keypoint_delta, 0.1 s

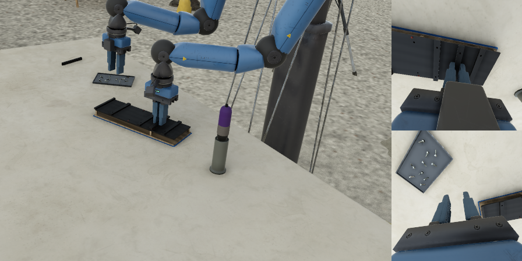R -226 639 1576, -1 100 0, 81 1 -59, 30. L -49 693 1314, 1 100 -1, 87 -1 -49, 10. Base. Camera 735, 5 48 88, 100 -9 0

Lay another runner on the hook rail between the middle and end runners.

L500502501491500505509500496 B500500500
